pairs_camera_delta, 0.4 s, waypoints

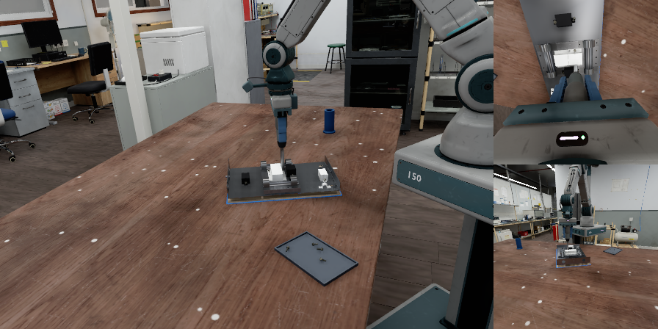R 99 -83 1056, 7 91 42, -2 -42 91, 34. Base. Camera 497, -7 -91 -40

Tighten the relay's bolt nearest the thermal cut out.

position x=+0 y=-1 z=+2 rotation rx=-1.0 ry=+0.1 rz=+0.1 grip=-34 | base forward=+0 left=+0 turn_left=+0.0
